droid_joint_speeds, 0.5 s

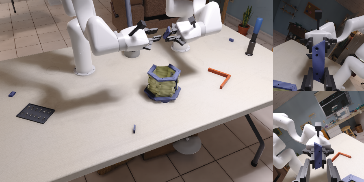R joints 30 -12 -27 145 89 83 -105, 412 -73 1087, 0 100 0, 87 0 -50, 31. L joints 26 -8 -13 148 98 80 -111, 392 21 1055, -1 -100 -1, -87 0 50, 20. Camera 1307 -566 1572, -72 33 -62, 42 91 0

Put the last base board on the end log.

[0.09, 0.03, 0.12, -0.01, 0.19, -0.11, -0.04, 0.65, 0.00, 0.00, 0.00, 0.00, 0.00, 0.00, 0.00, 0.89]
